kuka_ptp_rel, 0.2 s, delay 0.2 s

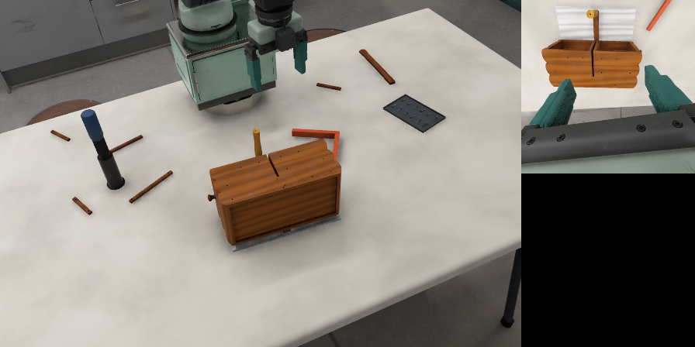R joints -2 18 0 104 0 57 -5, 444 -13 348, 0 0 -100, -12 99 0, 94. Camera 1240 -337 920, -67 22 -70, 39 92 -8

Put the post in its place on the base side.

PTP_REL {A1 -3.84, A2 0.94, A3 2.35, A4 2.02, A5 -1.23, A6 -2.97, A7 1.14}
GRIP(46.0)
